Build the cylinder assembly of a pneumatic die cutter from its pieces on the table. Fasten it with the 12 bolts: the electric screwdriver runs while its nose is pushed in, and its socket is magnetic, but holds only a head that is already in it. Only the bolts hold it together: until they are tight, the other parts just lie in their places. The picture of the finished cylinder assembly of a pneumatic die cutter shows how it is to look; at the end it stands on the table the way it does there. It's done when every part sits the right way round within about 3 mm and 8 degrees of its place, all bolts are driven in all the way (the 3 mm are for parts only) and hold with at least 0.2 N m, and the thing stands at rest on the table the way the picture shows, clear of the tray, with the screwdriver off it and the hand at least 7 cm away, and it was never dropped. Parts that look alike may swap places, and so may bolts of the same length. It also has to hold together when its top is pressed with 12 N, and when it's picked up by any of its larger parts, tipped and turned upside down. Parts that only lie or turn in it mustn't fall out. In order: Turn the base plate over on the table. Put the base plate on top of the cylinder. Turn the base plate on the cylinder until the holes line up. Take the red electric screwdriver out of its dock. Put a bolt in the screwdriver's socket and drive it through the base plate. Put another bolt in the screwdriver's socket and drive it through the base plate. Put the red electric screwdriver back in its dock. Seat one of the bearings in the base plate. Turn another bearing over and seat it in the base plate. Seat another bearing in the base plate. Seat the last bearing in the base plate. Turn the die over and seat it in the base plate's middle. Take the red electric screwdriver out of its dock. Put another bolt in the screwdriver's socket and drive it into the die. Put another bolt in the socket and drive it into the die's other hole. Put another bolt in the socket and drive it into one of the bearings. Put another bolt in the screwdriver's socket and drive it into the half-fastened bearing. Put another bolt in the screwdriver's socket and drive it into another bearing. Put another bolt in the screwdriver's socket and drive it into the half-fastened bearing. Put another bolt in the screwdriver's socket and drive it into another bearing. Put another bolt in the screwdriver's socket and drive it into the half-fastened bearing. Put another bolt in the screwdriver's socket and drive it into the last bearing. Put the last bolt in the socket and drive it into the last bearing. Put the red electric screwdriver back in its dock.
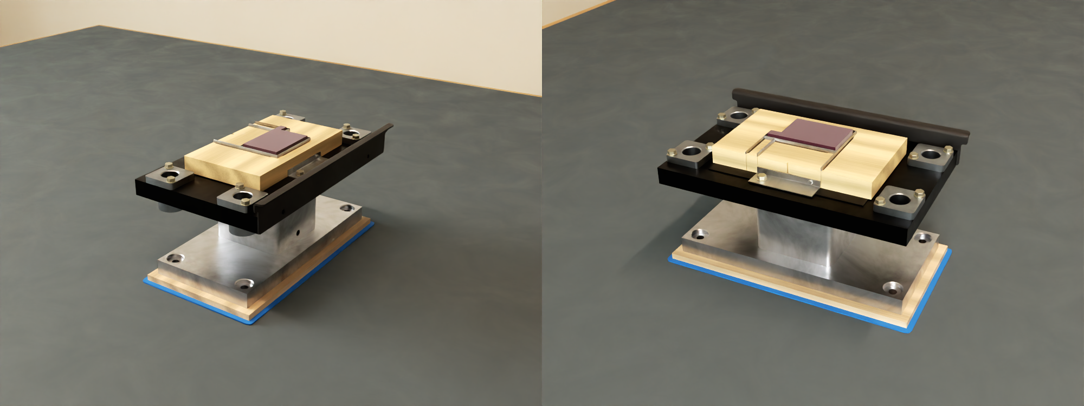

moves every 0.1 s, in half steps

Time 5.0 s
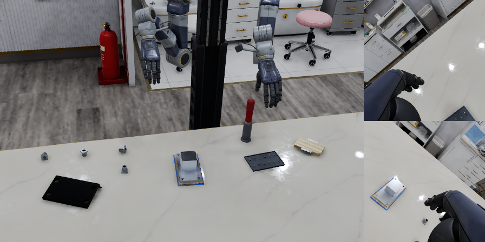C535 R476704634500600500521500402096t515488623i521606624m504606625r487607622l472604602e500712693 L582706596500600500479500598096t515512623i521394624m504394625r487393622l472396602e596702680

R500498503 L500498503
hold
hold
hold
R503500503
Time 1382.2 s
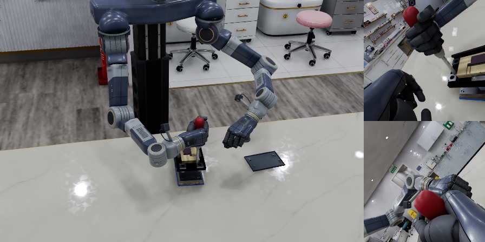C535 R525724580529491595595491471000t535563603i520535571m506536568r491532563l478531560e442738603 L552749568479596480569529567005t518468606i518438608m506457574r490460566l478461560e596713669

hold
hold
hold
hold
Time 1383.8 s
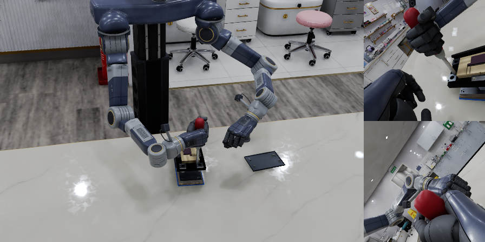C535 R525725580529491595595491471000t535563603i520535571m506536568r491532563l478531560e442738603 L552749568479596480569529567005t518468606i518438608m506457574r490460566l478461560e596713669

Rm500508487r498511491
hold
hold
Rm500509488
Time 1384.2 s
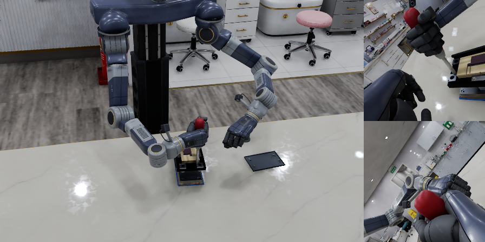C535 R525725580529491595595491471000t535563603i520535571m506536568r490532563l478531560e442738603 L552749568479596480569529567005t518468606i518438608m506457574r490460566l478461560e596713669

R497512500
hold
hold
hold
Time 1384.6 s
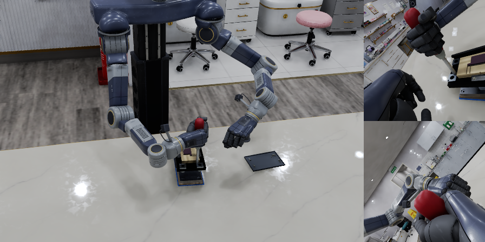C535 R525725580529491595595491471000t535563603i520535571m506536568r490532563l478531560e442738603 L552748568479596480569529567005t518468606i518438608m506457574r490460566l478461560e596713669

hold
Rr499512492
Rr499512492
hold
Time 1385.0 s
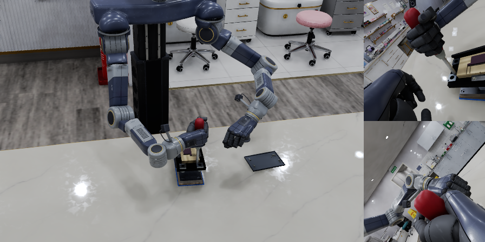C535 R525725580529491595595491471000t535562603i520535571m506536568r491532563l478531560e442738603 L552749568479596480569529567005t518468606i518438608m506457574r490460566l478461560e596713669

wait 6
Rm499509489
hold
Ri501510484
Rl500511489
hold
Ri502510484m500509489
hold
hold
Ri503510484
Rl499510488
hold
hold
hold
hold
hold
Rm500509488
hold
hold
hold
hold
Lt500499499i499502503
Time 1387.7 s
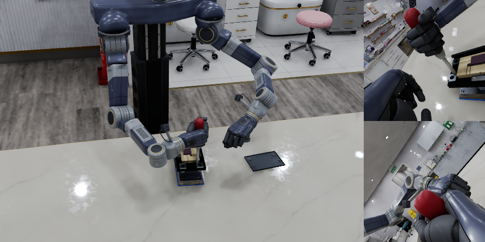C535 R525725580529491595595491471000t535563603i520535571m505536568r491532563l478531560e442738603 L552749568479596480569529567005t518468606i518438608m506457574r490460566l478461560e596713669

Lt500495494i498503511
Lt501490484i499511515
Lt502490480i500513512
Lt502494485
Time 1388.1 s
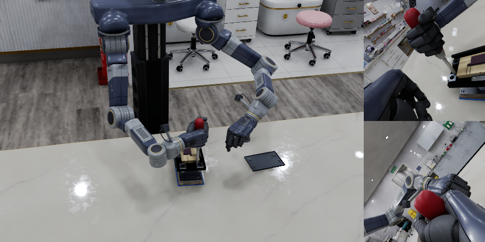C535 R525725580529491595595491471000t535563603i520535571m505536568r491532563l478531560e442738603 L552749568479596480569529567000t520457589i517448625m506457574r490460566l478461560e596713669

Lt502497490l499500500
Lt501499494
hold
hold
Lt500500499
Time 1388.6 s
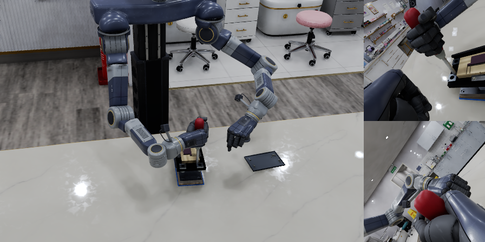C535 R525725580529491595595491471000t535563603i520535571m505536568r491532563l478531560e442738603 L552749568479596480569529567000t521456580i517452625m506456574r490460566l477461560e596713669

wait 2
Ri502510484
L504502504
Rm501509488 L513508510501500499500
L532516516504500496500
Rl500511488 L552524521506502494500e506494517
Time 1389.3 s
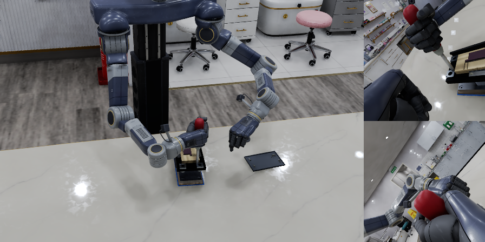C535 R525725580529491595595491471000t535563603i520535571m506536568r491532563l478531560e442738603 L556750570480596481569527567000t521456580i517452625m506456574r490460566l477461560e596714671

Rm500509488 L568530526506502492500
L575538530506502492500
L573538534507502493500
L569534538509502492500e506492520
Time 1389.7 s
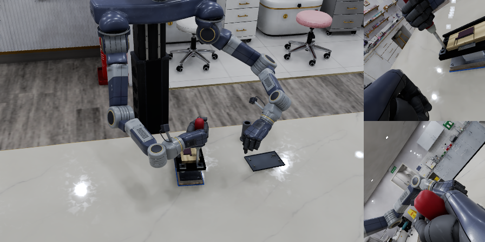C535 R525725580529491595595491471000t535563603i520535571m506536568r491532563l478531560e442738603 L572758576485598486571521567000t521456580i517452625m506456574r490460566l477461560e597714675

L571534540509500492500
L573538537509500492500
L576542537509502492500e506494506
R500512500m499509488 L579542537509502492500
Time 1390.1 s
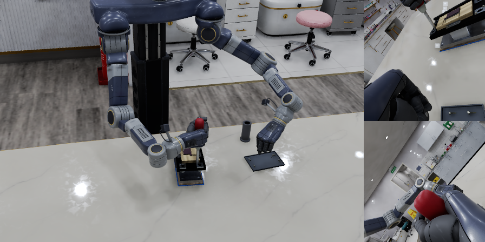C535 R525725580529492595595491471000t535563603i520535571m506536568r491532563l478531560e442738603 L588767585491599491573512568000t521456580i517452625m506456574r490460566l477461560e598713679

L581540538509502492500
L579534537509502492500
Rl499510488 L571530531507502490500e507486490
L558528524506500492500
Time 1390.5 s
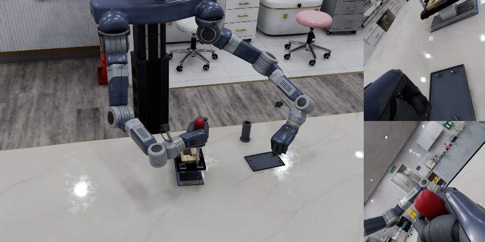C535 R525725580529492595595491470000t535563603i520536571m505536568r491532563l478531560e442738603 L606775593497600497574504567000t521456580i517452625m506456574r490460566l477461560e599711678

L540528517504500496500
L523526511503500497500
Rm500509488 L511518506
L501510501
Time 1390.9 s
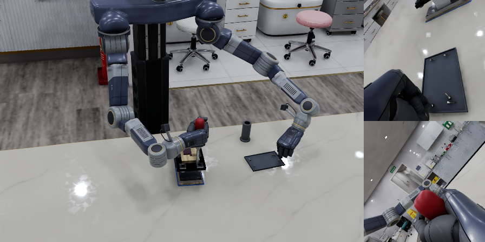C535 R525725580529492595595491470000t535563603i520535571m505536568r491532563l478531560e442738603 L613780596499600499574501567000t521456580i517452625m506456574r490460566l477461560e598711675

L497504500501500499500
hold
hold
hold
hold
Rl500511488
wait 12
Rl499510488
